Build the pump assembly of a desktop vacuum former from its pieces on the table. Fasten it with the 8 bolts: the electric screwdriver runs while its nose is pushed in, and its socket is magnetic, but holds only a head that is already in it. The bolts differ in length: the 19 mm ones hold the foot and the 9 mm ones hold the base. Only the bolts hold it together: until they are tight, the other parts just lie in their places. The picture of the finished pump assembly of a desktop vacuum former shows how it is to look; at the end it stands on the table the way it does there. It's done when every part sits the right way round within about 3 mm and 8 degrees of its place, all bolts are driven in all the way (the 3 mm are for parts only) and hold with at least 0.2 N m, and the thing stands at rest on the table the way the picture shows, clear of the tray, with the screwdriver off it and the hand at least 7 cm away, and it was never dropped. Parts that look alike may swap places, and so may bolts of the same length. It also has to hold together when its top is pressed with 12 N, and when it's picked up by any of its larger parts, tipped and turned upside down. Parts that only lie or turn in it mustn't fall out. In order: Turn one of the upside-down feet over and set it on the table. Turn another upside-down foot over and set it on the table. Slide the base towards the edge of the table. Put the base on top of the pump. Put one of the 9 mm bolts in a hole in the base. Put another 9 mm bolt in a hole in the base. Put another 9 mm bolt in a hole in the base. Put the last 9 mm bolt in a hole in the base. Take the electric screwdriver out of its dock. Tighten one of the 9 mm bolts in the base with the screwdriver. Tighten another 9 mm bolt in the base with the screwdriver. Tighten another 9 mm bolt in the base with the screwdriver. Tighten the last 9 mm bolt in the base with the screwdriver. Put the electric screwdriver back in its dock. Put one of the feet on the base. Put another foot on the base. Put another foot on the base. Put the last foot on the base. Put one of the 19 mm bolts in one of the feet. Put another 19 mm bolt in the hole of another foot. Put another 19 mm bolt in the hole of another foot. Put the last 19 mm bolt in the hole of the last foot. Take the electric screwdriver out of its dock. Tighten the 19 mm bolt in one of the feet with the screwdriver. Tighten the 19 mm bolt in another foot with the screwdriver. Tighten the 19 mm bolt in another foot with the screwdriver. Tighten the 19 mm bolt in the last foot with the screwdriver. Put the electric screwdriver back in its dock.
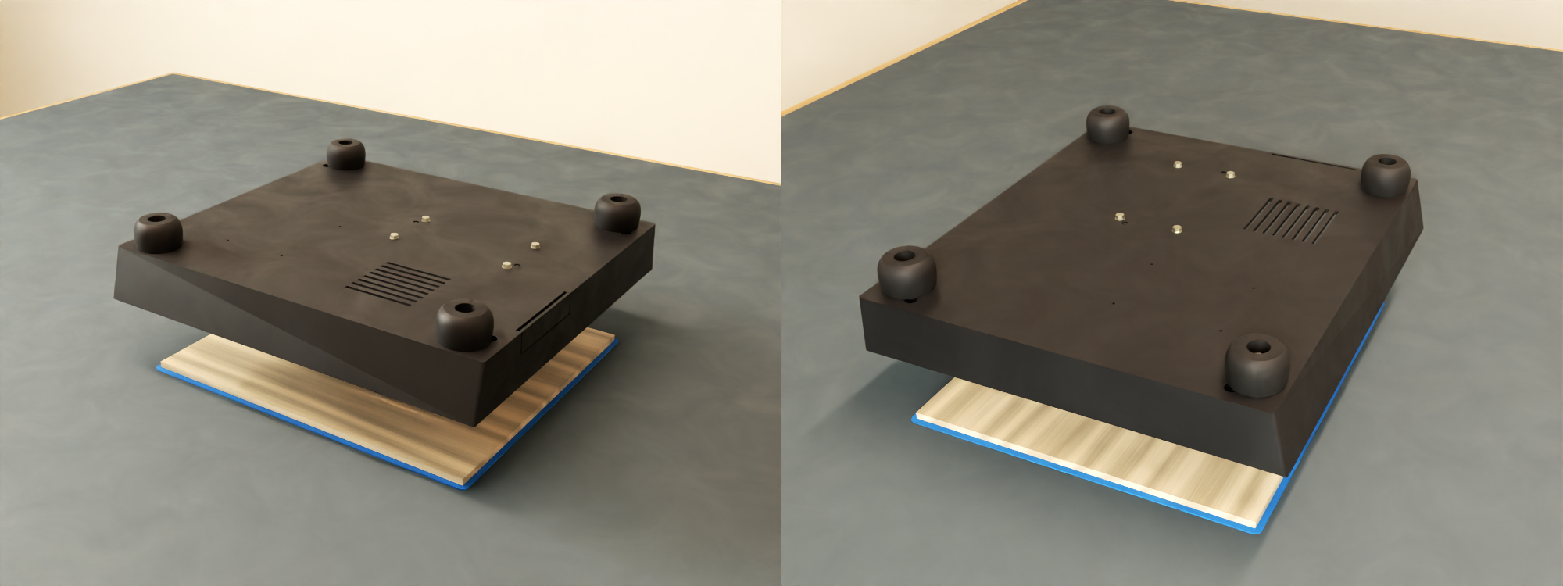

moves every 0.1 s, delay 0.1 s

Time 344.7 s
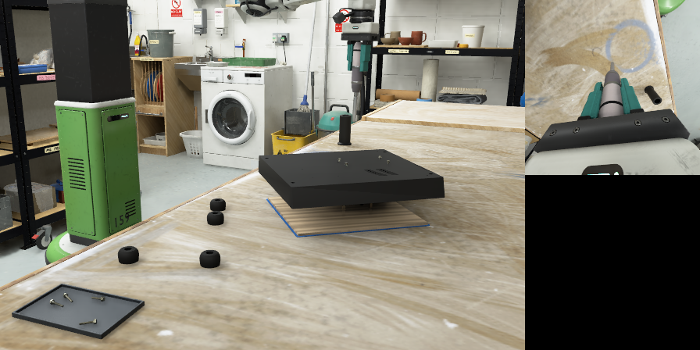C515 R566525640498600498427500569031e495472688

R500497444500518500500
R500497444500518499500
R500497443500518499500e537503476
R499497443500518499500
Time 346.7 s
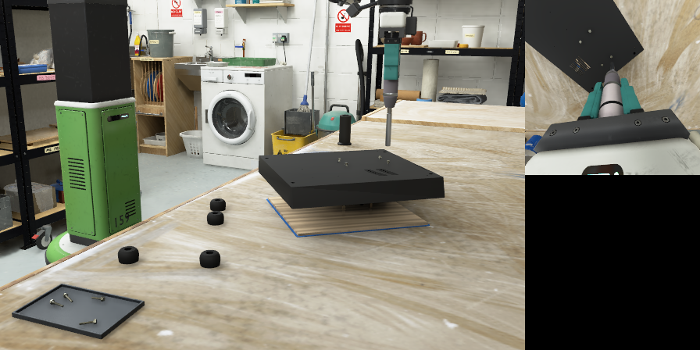C515 R566522539502600499530500595031e553467624

hold
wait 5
R499499500
R495502501
R491506502
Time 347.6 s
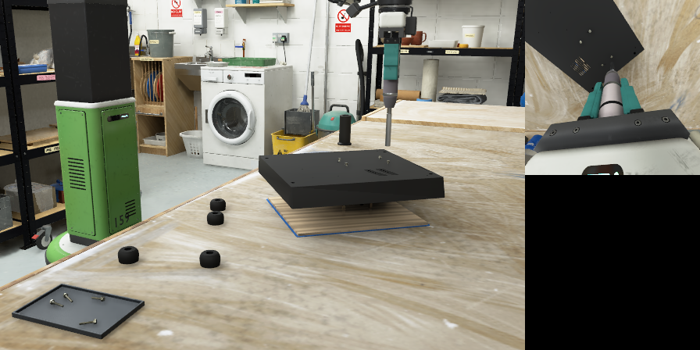C515 R566522539502600499530500595031e553467624

R491509502
R493510502
R496508501
R498506501e497507500
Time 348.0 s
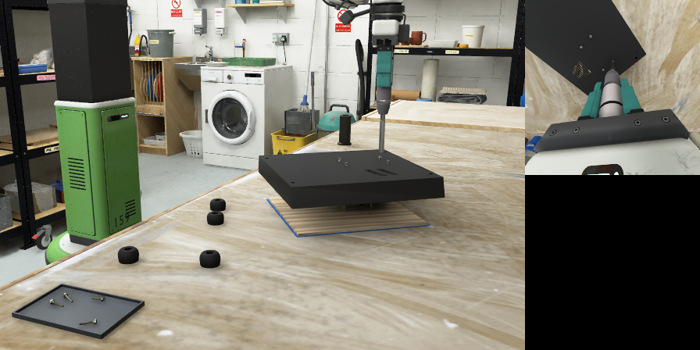C515 R563526539502600499530500595031e552470625

R500504500
R500504500
R500504500
R500506500
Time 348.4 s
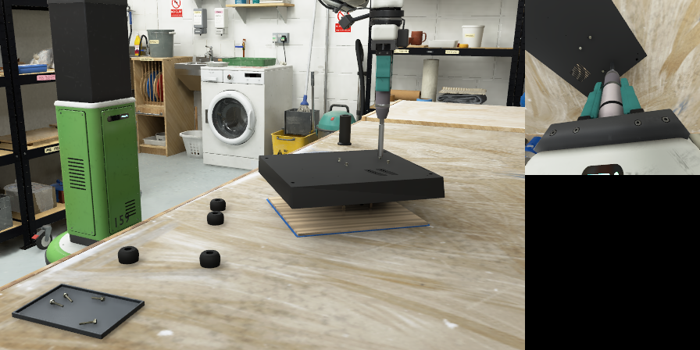C515 R563528539502600499530500595031e551471625

hold
R500504501
hold
hold
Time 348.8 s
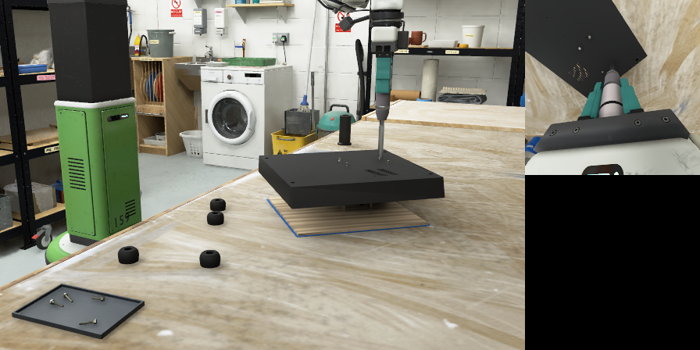C515 R563529540502600499530500595031e551472625

hold
hold
R500503500
hold
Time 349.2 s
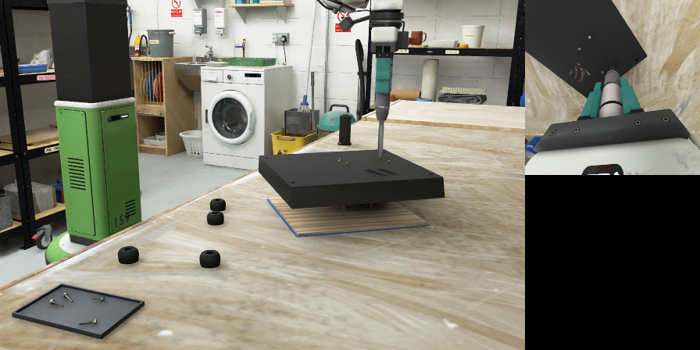C515 R563529540502600499530500595031e551472625

hold
R500503500
hold
hold
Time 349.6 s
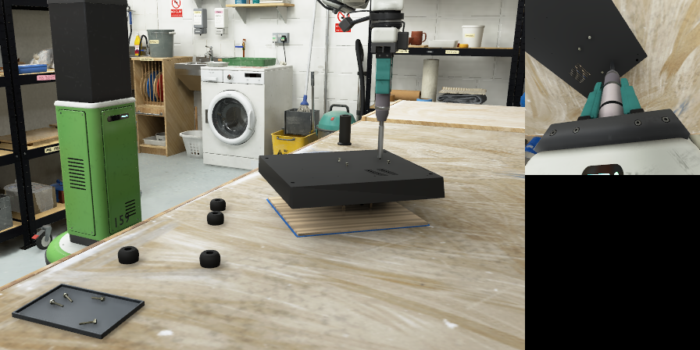C515 R563529540501600499530500595031e551472625

R499503500
R499504500
hold
hold
